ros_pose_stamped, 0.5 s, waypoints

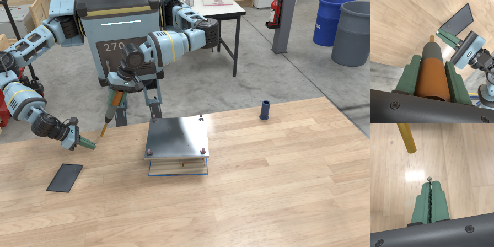R 476 -192 104, -6 70 -72, 99 10 2, 2. L 455 -65 287, 4 -47 -88, 37 -81 46, 34. Base. Camera 1445 56 927, -77 12 -62, 18 98 -4
right_pose: {position: {x: 0.4760, y: -0.1924, z: 0.1042}, orientation: {x: -0.618, y: -0.690, z: -0.259, w: 0.274}}
right_gripper: {position: 0.0019}
left_pose: {position: {x: 0.4547, y: -0.0653, z: 0.2869}, orientation: {x: 0.951, y: 0.187, z: -0.025, w: 0.245}}
left_gripper: {position: 0.0338}
base: {forward: 0.0000, left: 0.0000, turn_left: 0.000}

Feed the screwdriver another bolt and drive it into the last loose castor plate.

right_pose: {position: {x: 0.4726, y: -0.1853, z: 0.1092}, orientation: {x: -0.620, y: -0.683, z: -0.262, w: 0.284}}
right_gripper: {position: 0.0005}
left_pose: {position: {x: 0.4584, y: -0.0776, z: 0.2763}, orientation: {x: 0.948, y: 0.185, z: -0.026, w: 0.258}}
left_gripper: {position: 0.0009}
base: {forward: 0.0001, left: 0.0001, turn_left: 0.000}
